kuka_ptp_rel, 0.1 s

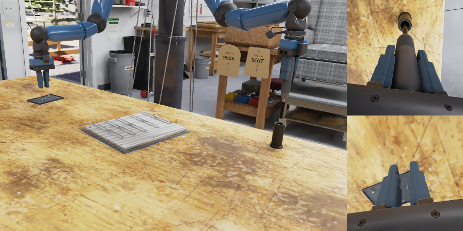R joints 3 16 72 1 -88 98, 533 -240 867, 0 1 -100, 98 -19 0, 17. L joints 72 39 64 0 -104 0, 260 762 1031, 0 0 -100, -95 32 0, 31. Torso joints 810. Base. Camera 1426 1058 1244, -79 -52 -32, -56 83 5

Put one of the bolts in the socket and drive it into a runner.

R: PTP_REL {A1 0.25, A2 -0.20, A3 0.11, A4 0.00, A5 0.10, A6 0.75}
R: GRIP(56.8)
L: GRIP(0.1)
